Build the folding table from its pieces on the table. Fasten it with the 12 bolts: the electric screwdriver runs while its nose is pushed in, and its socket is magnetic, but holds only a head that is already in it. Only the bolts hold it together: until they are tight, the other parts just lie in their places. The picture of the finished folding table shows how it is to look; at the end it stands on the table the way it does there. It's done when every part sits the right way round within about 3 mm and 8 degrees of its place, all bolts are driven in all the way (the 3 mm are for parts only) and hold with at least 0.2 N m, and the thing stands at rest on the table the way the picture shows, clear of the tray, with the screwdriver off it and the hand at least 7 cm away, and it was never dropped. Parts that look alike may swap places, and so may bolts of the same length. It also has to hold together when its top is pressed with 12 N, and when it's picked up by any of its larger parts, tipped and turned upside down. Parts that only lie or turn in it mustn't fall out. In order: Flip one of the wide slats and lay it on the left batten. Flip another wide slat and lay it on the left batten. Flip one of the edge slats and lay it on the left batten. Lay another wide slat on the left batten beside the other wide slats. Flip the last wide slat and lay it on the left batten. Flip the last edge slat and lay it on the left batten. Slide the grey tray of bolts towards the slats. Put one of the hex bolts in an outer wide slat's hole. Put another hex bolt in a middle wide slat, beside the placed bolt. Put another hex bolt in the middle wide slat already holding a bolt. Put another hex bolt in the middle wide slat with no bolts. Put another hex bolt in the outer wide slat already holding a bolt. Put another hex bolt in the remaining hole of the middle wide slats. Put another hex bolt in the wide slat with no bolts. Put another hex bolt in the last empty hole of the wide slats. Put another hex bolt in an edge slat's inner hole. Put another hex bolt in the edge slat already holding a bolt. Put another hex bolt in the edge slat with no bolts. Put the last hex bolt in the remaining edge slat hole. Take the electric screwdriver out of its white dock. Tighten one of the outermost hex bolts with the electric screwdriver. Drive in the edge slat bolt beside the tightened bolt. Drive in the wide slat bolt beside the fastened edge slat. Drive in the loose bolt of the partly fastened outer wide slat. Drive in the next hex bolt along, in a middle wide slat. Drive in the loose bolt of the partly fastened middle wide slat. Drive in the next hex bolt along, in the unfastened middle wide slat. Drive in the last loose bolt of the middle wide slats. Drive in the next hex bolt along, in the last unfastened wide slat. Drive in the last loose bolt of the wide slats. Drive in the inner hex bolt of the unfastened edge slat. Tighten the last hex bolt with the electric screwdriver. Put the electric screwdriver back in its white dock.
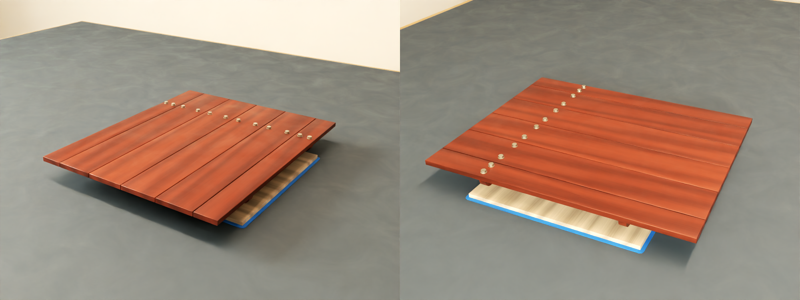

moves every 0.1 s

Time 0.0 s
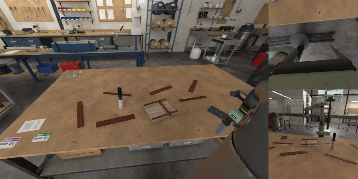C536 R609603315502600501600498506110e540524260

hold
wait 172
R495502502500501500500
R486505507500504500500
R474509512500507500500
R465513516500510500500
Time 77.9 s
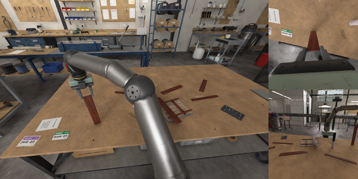C536 R429595367501600500592499539048e504550317

R498501504
hold
hold
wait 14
R500495500
R501483500500501500500
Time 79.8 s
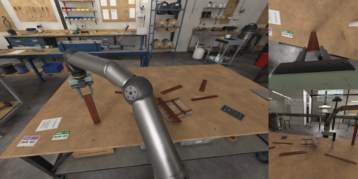C536 R428594369501600500592499539048e503550317

R508477501500509500500
R518480501499520499500e509494497
R525487501498528499500
R527495502497532500500
R528499502497533500500
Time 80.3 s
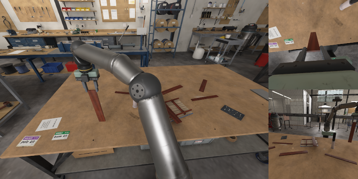C536 R440586370501600496600499495048e508546314

R528501502497533500500
R527501501497533500500
R528500501497532501500
R528500501498532501500
R528500501498532501500
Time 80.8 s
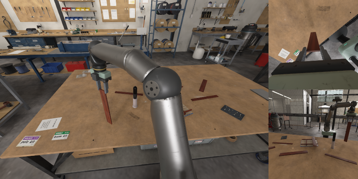C536 R457587370495600492578499437048e518538308

R527501501498533502500
R527502501498533502500
R529504502498529503500
R532509505497524506500
R534514508496516509500
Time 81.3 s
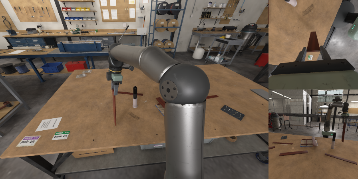C536 R474590371483598492534499406048e527532298

R535518510495507511500e522498500
R535520512495501512500
R535520512495500513500
R536520512496500510500
R541521514498500505500
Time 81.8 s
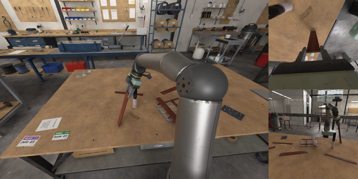C536 R495602378463592485532498405048e538533300

R543524515
R488494496
hold
hold
hold
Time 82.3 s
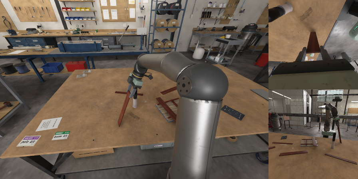C536 R495602378463592485532498405048e538533300

R500500500500500500500
R498499499
hold
hold
hold
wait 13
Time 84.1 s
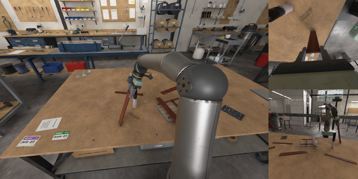C536 R494602378463592486532498405048e539533300

R500500500500500500517
hold
hold
hold
hold
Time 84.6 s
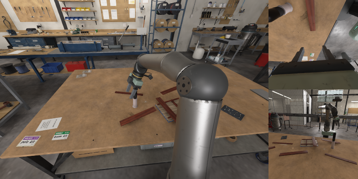C536 R494601378463592486532498405065e539533300

hold
hold
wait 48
R500500500500500500520
R502506500500500499500
R505515501501500497500
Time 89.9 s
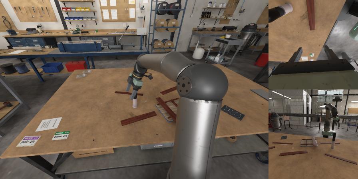C536 R495602378464592486532498405085e539533301

R509526504502500495500
R513536506503500493500
R515542506503500491500
R515543505503501491500
R515544506504501491500
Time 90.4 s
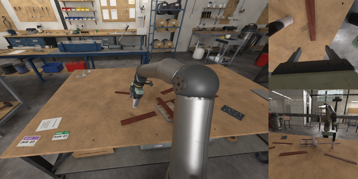C536 R501622380476597490531498405085e538535305

R516543507504500491500
R515543506503500491500e498510516
R515544506504500491500
R515544506504500491500
R513541506503500491500
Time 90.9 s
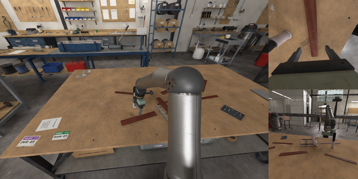C536 R509645384493600497530499405085e536541314

R512534504502501493500
R508524501502501496500
R504514500
R502507500
hold
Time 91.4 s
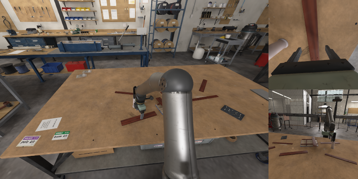C536 R512657385500600499529499404085e533545319

hold
hold
hold
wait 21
R500508500
R500519500
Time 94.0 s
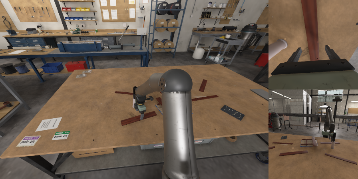C536 R512660385500600499529499404085e533545320

R500525500500499499500
R500525500500499499497
R500518500500500500509e502508509
R500509500500500500497
R501502500501500500500
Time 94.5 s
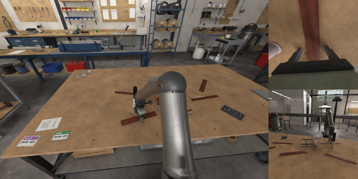C536 R512669385500600499530499405079e532550325

hold
R500500499500500500497
R500500500
R500500500500500500497
hold
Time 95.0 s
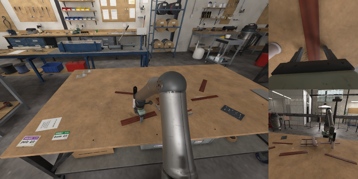C536 R512669385500600499530499405073e532550325

R500500500500500500497
hold
R500500500500500500497
hold
R500500500500500500497
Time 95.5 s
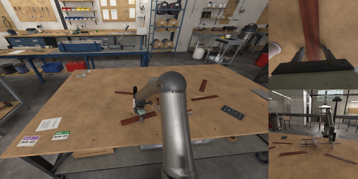C536 R512669385500600499530499405064e532550325

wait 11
R500500500500500500493
hold
hold
R500500500500500500504
hold
R500500500500500500493
hold
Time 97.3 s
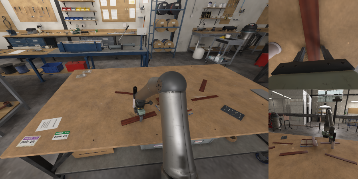C536 R512669385500600499530499405051e532550325

R500500500500500500493
hold
R500500500500500500493
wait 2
R500496500
R500486500
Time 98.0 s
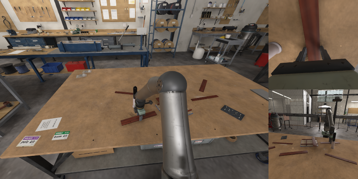C536 R512668385500600499530499405047e532550324

R503474501500502500500
R508463502500505500500
R516460504499509500500
R526466508500515500500
R534477511500520500500
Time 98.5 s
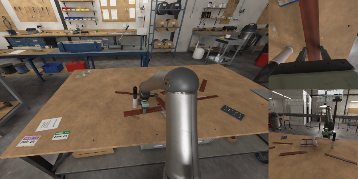C536 R521650387500600499512499401047e535542316

R538489512500523500500
R542496513500525500500
R542499513500526500500e514505507
R541500514500526500500
R541500514500525500500
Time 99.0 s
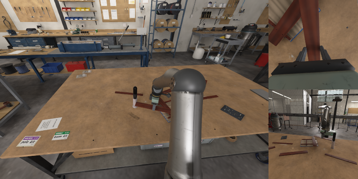C536 R544648394499600499464499407047e542544318

R541500513500525499500
R542500513500526499500
R542500515501526500500
R542499514501525500500
R542500514500525500500
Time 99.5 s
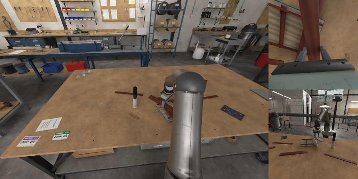C536 R567647400499600500424499435047e547550323

R543502514500525500500
R541507513500524499500
R534514511500520499500
R524521508500515500500e513519512
R513523504500508500500
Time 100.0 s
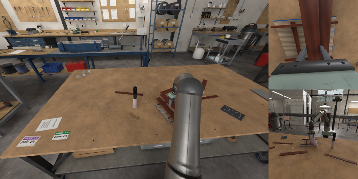C536 R584655406498600500406498467047e554560331

R505519501
R500511501
R500506500
R500503499
hold
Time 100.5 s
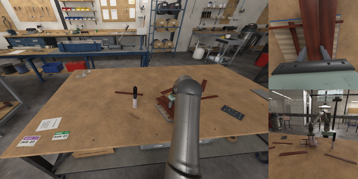C536 R585659406499600500406499467047e555563333

R500500500
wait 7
R500500500
hold
hold
hold
hold
hold
hold
R500501500
R499502500
R499503500
R499503500
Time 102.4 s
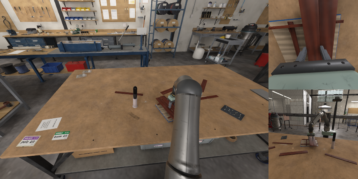C536 R584660406499600500406499467047e555563334

R500502500500500500515
R500500500500500500511
hold
hold
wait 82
R500499500
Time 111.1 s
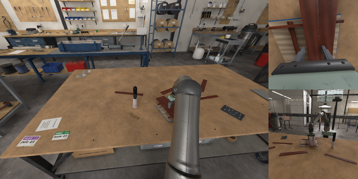C536 R584661406499600500406499467058e555563334

R500489500
R499478500500499500500
R497471503499495499500
R495471506498490499493
R491476510496484498500
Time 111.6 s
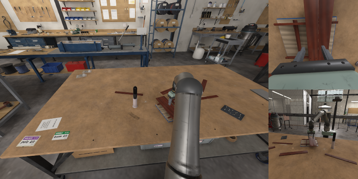C536 R583649407500600498408499460051e554560332

R489483514494479497493
R486492517494476496500
R485497516495475495493
R485499516495475495500
R485500517496476495493
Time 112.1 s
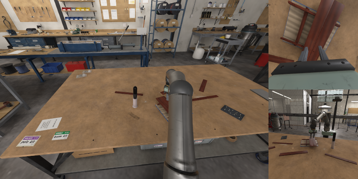C536 R576644417511599490435500424037e549567338

R485500518497476494500
R485499518497475494493
R484500517497475494500
R484500516498476493493
R483500517499476493500
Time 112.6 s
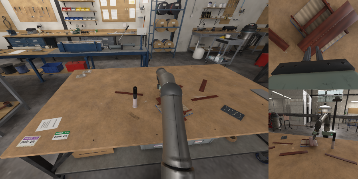C536 R567644427527596494477500403016e541573342

R484500518500475493494e489502502
R484500517500475493500
R483500516501476493497
R482500516502475493500
R484499516502475494500
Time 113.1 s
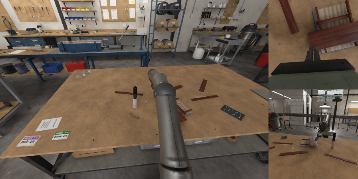C536 R557644436539592510524501403004e534572342

R484499516503476494500
R484500517503476494500
R482499517504475494500
R482499517505475495500
R482499517505475495500
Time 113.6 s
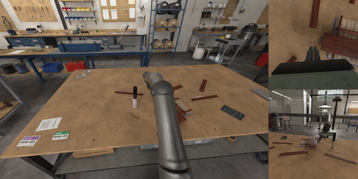C536 R548643444539586532562501422004e531568339

R482500517505475496500
R482500516506476497500
R483499515507476497500
R482499515507475497500
R482499515507475498500
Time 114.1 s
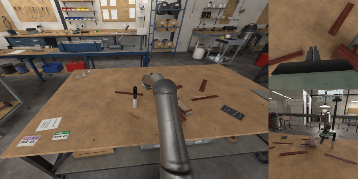C536 R538643452525579557591501459004e533565338

R481500515506475499500
R481500514506475500500
R482500514507475500500
R482500515507475501500
R482502516507475502500
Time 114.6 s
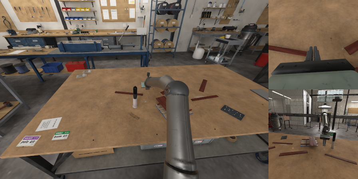C536 R527643460492569572599501510004e549570340

R483503515507475503500
R484509513507477503500
R488516512506480503500
R491523509504484503500
R495527505502490503500
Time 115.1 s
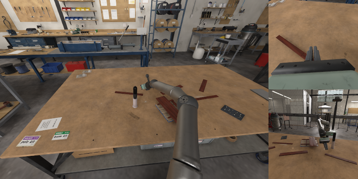C536 R520650467461560569588502548004e570597345

R497525502501495502500
R499520501501498501500e504522502
R500513500501499500500
R501506500
hold
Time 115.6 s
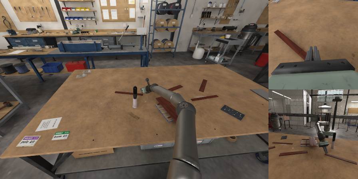C536 R520659468457559568585502552004e572608346

hold
hold
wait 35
R500499500
R500493500
R500491500
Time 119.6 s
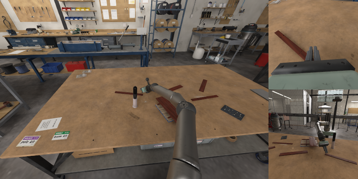C536 R520657468457559568585502552004e572607346

R499506500
R498523501
R499526501
R500519499
R500512499
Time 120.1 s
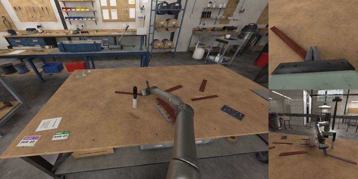C536 R520667468457559568585502552004e571612347

R500506500
hold
hold
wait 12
R500500499
R499500495
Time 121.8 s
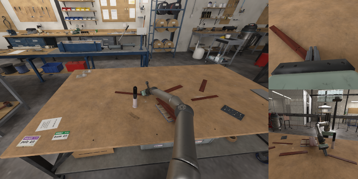C536 R520668467457559568585502552004e571613347

R499500490
R499500485
R499500482
R497500479
R497500478
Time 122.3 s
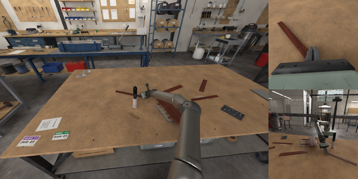C536 R519668458457559569585502552004e576604344

R497500482
R497501488
R498501494
hold
hold
hold
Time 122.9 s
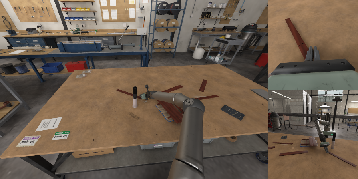C536 R518668453457559568585502552004e577597342

hold
hold
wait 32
R500498500
R500489499
R500478499498498499540
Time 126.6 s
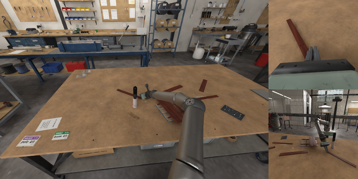C536 R518664453456559568585502553006e577596342

R498470496494490495540
R497470493491482492524
R496483489488476489500
R495502487488473487500
R495520488490477489500e477524516
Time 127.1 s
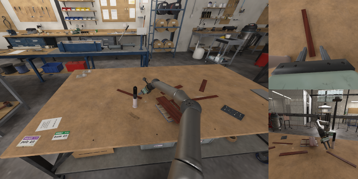C536 R516656449449578537559501581045e575601344

R497530492494485492500
R499530496497493496500
R499522499
R500512500
R499505500
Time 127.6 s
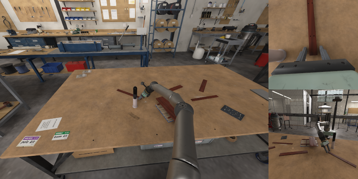C536 R515668448450582528551501586045e570610347

hold
hold
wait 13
R500500500500500500460
R500500500500500500460
R500500500500500500466
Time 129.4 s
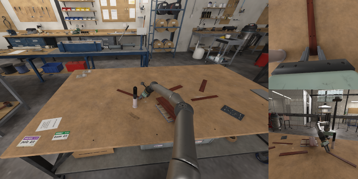C536 R515668448450582529551501586028e570610347

hold
R501499499
R502495494500501500500
R504492488500503500500
R508494479500506500500
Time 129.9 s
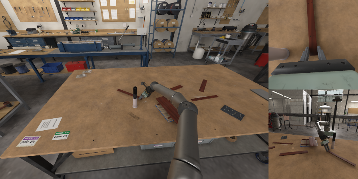C536 R516666444452582530555501584028e574606345

R511498471500508500500
R513500466500509500500e531472476
R513500465500509500500
R514500465500509500500
R514499464500510500500
